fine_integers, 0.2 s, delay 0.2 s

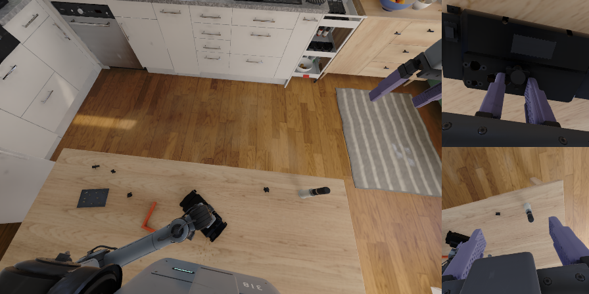R 540 -377 573, 0 0 -100, 0 -100 0, 94. L 174 72 67, 3 -1 -100, 56 83 1, 30. Base. Head 10 68. Camera 216 10 864, 37 7 -93, 18 -98 0
53980,-37748,57309,31398,-13,12,9400,17420,7245,6717,9078,29762,-44,3047,0,0,0,1762,11855

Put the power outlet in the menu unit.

53993,-37720,57311,31403,-12,13,9400,17446,7340,6412,9254,30336,142,27,11,4,-2,1792,11857
